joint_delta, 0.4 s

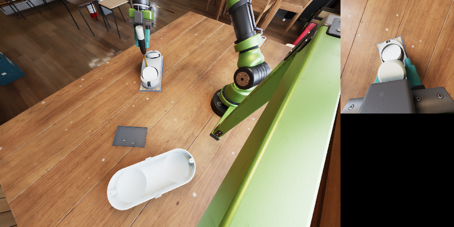R joints 23 45 51 66 -40 102 -133, 474 116 205, -19 39 -90, 87 50 3, 34. Camera 21 451 527, 30 -36 -88, -77 -64 0

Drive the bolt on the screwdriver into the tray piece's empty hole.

R504500501509504490503466
